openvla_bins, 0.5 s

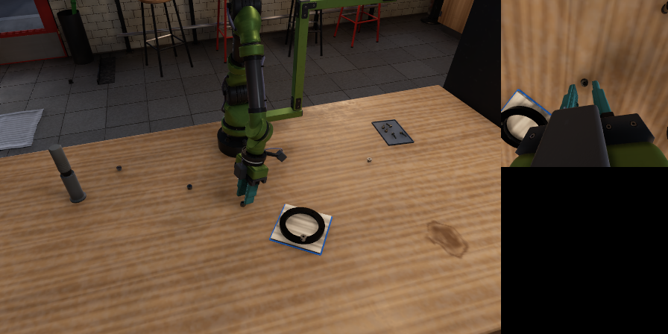R -15 84 1054, -17 83 54, -54 -53 65, 30. Camera 782, -2 -76 -65

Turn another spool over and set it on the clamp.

127 140 137 129 129 128 24
